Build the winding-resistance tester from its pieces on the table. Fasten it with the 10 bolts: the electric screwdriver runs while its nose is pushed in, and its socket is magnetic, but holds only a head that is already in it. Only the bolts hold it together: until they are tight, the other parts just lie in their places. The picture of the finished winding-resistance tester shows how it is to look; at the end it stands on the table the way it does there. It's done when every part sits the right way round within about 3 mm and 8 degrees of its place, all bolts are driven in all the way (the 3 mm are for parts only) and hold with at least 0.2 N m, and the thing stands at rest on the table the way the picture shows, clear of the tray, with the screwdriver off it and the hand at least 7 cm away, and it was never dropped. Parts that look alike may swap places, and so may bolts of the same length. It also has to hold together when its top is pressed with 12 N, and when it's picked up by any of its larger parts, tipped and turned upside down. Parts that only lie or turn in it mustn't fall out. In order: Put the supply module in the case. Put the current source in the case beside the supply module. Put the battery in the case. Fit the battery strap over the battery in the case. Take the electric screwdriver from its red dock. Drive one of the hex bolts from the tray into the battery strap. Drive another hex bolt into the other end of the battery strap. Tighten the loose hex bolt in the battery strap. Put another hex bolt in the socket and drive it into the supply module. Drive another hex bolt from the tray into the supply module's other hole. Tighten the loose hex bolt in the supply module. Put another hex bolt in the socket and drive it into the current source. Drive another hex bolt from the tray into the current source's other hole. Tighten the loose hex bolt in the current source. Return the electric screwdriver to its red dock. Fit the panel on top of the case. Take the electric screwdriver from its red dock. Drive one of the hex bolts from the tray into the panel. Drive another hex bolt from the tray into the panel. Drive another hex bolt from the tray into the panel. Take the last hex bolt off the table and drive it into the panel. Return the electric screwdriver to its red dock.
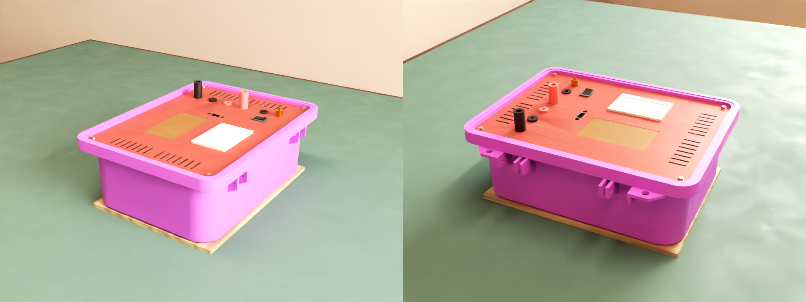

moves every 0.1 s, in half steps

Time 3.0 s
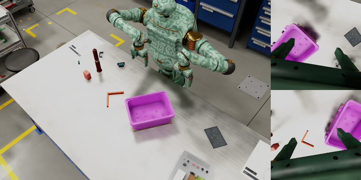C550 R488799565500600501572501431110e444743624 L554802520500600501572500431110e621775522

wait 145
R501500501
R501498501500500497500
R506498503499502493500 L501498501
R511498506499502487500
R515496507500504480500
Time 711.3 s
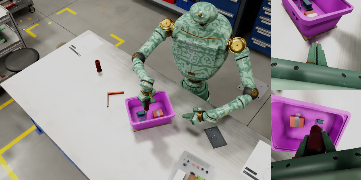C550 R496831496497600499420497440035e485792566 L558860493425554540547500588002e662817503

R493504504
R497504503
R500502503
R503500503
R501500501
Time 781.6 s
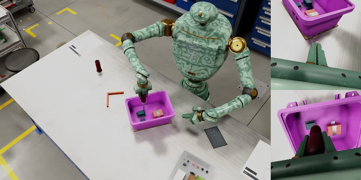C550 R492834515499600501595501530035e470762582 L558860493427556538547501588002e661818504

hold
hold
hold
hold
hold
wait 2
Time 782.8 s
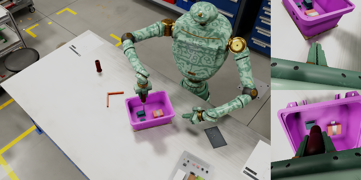C550 R492834515499600501595501530035e470762582 L558860493427556538547501588002e661818504

hold
R500504500
hold
hold
hold
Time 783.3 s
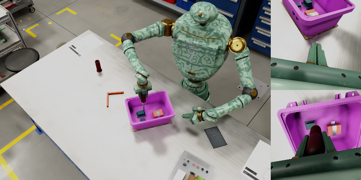C550 R492834515499600501595500530035e470762582 L558860493427556538547501588002e661818504

hold
hold
hold
hold
hold
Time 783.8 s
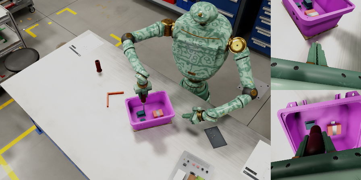C550 R492834515499600501595500530035e470762582 L558860493427556538547501588002e661818504

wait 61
R501502501
R501500501
R501492501
R501484501
R501470501
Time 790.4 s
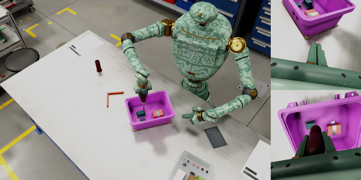C550 R492832515499600501595500530035e469762582 L558860492427556538547501588002e661818504

R501450501
R503438500
R500428500
R501422501500498500500
R503420500 L501498501
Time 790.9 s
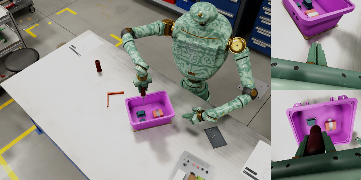C550 R492815516500600501595500531035e470753584 L558860492427556538547501588002e661818504

R511422497499490499500
R524428493497476497500
R541440488497462497500
R557452481496448496500
R571466476493438496500
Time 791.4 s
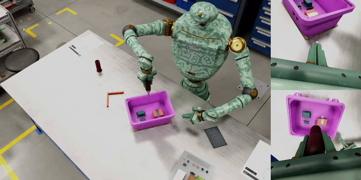C550 R502799512503600499580499560035e473746581 L558860492427556538547501588002e662817504

R581478474492434494500
R588486476492430494500
R589492477490430496500
R589498477487430496500
R591500476487430496500
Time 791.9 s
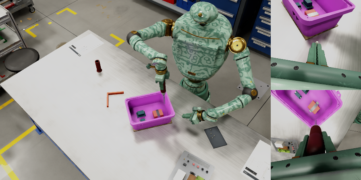C550 R523797506509599494532503595035e480750570 L558860492427556538547501588002e662817504

R591504476487432496500
R587510475486432497500
R577522476487438498500
R563534481487450498500
R545542487490464498500
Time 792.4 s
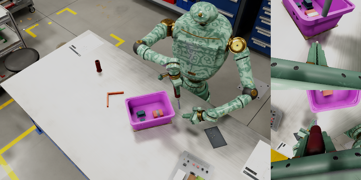C550 R546803499516598490471515595035e489760558 L558860492427556538547501588002e662817504

R530546491494478500500
R514540495497488500500
R506526497
R503514500
hold
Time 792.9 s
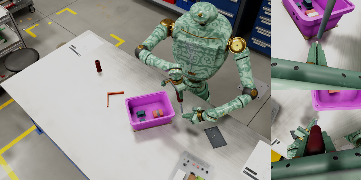C550 R549812497517598490463516592035e492768556 L558860492427556538547501588002e662817504

hold
hold
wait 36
R501498501
R504500499
R509504497
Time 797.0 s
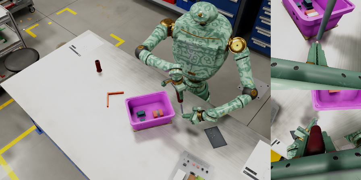C550 R550812497517598490463516592035e492768556 L558860492427556538547501588002e662817504

R509504497
R509504497499500499500
R506504500
R500506503
R497506506
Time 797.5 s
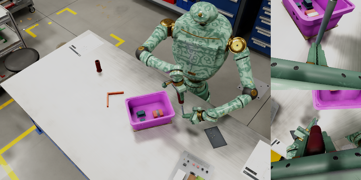C550 R551815496518598489464517592035e493770555 L558860492427556538547501588002e662817504

R496504504
R496502504
R497502503
R497500503
R499498504
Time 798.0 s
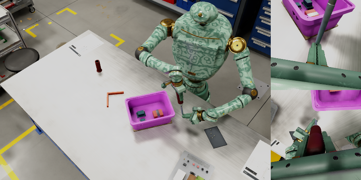C550 R550816497518598489464517592035e492771556 L558860492427556538547501588002e662817504

R499500504
hold
R499500504
R499502504
hold
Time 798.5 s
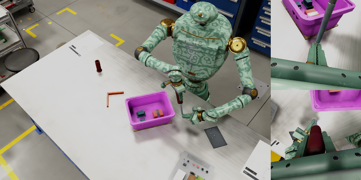C550 R549816498518598489464517592035e491772556 L558860492427557538547501588002e661817504

R501496501
hold
hold
L501498501
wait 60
R501498499
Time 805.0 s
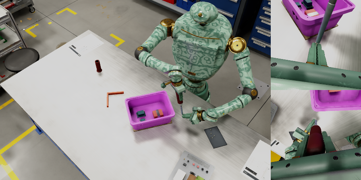C550 R549816498518598489464517592035e491771556 L558860492427556538547501588002e662817504

R501498496
R503498494
R504498499500500500500
R504498504
R501498507
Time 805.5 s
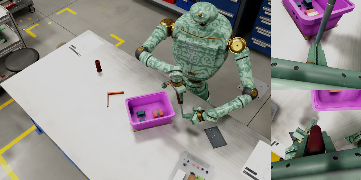C550 R550816497517598489463516592035e492771555 L558860492427556538547501588002e662817504

R497498506
R496498501
R497498497
R501498496
R504496499
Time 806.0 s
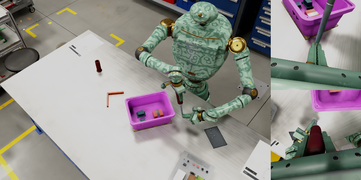C550 R549816497518598490463516592035e492771556 L558860492427556538547501588002e662817504

R506496500
R503498503497490500500
R501498504491464503500
R500500503487440504500
R499500501486428505500
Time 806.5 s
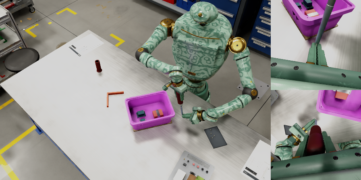C550 R550816497517598490441519579035e493773556 L558860492427556538547501588002e662817504

R500498503486424505500
R501496501484422507500
R501496501484424507500
R501498501486426505500
R500498503487436504500
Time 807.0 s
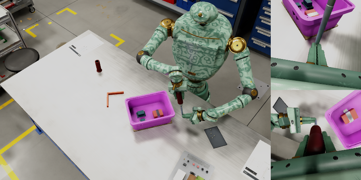C550 R549817497518598490403520512035e494780555 L558860492427556538547501588002e662817504

R500498503493464501500
R501496501497490500500
R501496501
hold
hold
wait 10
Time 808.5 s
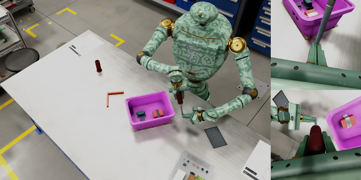C550 R549817497519598489402519502035e494781556 L558860492427556538547501588001e662817504

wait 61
L500500500500500500514
L500500500500500500508
hold
hold
L501500501499500499500
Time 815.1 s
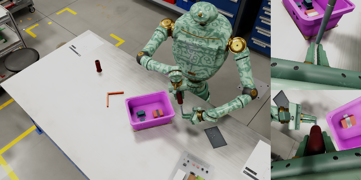C550 R549817497519598489402519502035e494781556 L558860492427556538547501588008e661818504

L507504504496502499500
R499492501 L514510506490506496500
R497482503 L528510512479514490500
R493468504 L544504516466522485500
R483450505 L561490519455530479500
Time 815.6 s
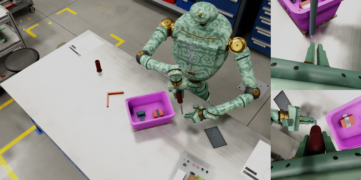C550 R549813497519598489402519502035e493779556 L564862494435567535556511582008e665815503

R470438509 L570476518448540475500
R455434511 L571460510447546471500
R439438509 L566450500450550465500
R425448506 L562442490454554461500
R414458506501500501500 L558438480458556460500
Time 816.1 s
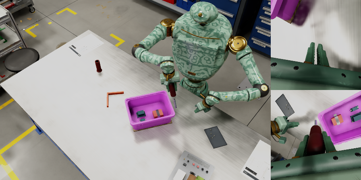C550 R535798499519598489402519502035e486768561 L582851496469594517588521542008e670799495

R408470503501500504500 L550442474467552463500
R407476501501500504500 L540450472474544467500
R404484504504500507500 L527464476482534473500
R402488505504502510500 L514476483490522481500
R401496504504502510500 L506486492496510490500
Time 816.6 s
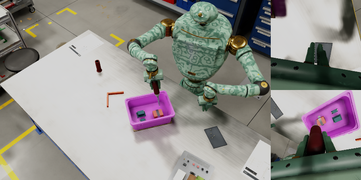C550 R509793500514599492401514503035e479764568 L591840489498600501600502505008e664788489

R402502503505502511500
R405516503505502511500
R409530504505502511500
R424548507505500511500
R443558508504500510500
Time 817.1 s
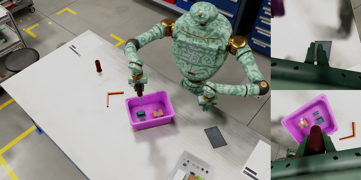C550 R484800501504600498400504504035e477767571 L591839489500600501600500504008e664787489

R466566505501500507500
R483568505501500504500
R494570503
R501568501
R503560500
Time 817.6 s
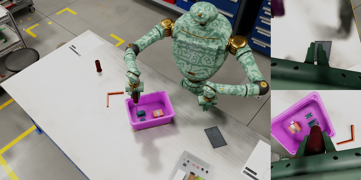C550 R479817501501600499400501504035e476779572 L591839489500600501600500504008e664787489

R503550500
R501536501
R501520501
R501508501
hold
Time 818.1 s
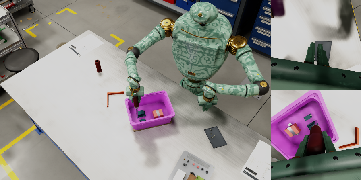C550 R479828501501600499400501504035e477785573 L591839489500600501600500504008e664787489

hold
hold
hold
hold
hold
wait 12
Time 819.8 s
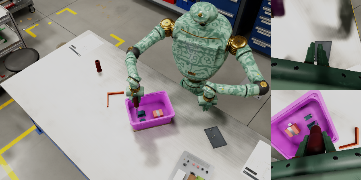C550 R479828501501600499400501504035e477785573 L592839489500600501600500504008e664787489

hold
hold
hold
hold
hold
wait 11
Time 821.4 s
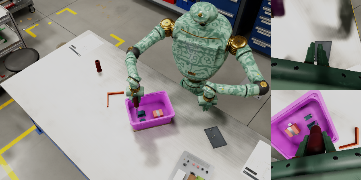C550 R479828501501600499400501504035e477785573 L592839489500600501600500504008e664787489

hold
hold
hold
hold
hold
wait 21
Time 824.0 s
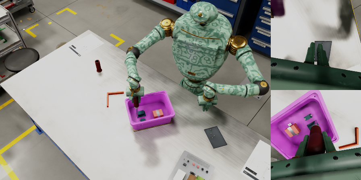C550 R479828501501600499400501504035e477785573 L592839489500600501600500504008e664787489

hold
hold
hold
hold
hold
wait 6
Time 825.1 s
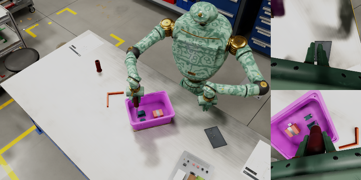C550 R479828501501600499400501504035e477785573 L592839489500600501600500504008e664787489

hold
hold
hold
hold
hold
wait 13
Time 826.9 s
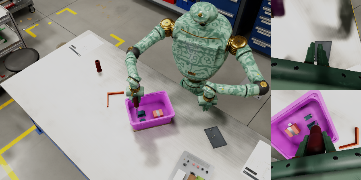C550 R479828501501600499400501504035e477785573 L591839489500600501600500504008e664787489

R501500504
R503502509
R504504510
R503504506
R503504503
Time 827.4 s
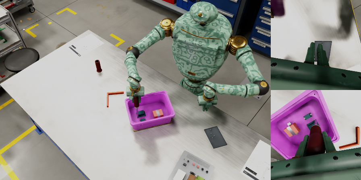C550 R480829503501600499400501504035e476786574 L591839489500600501600500504008e664787489

R501502501
R500502503
R500500503
R501500501
hold
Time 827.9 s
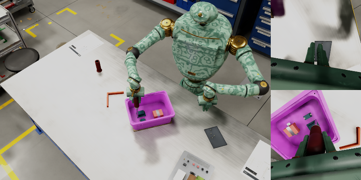C550 R480831503501600499400501504035e476787575 L591839489500600501600500504008e664787489

R501500501
hold
hold
R501498501
R501500501
hold
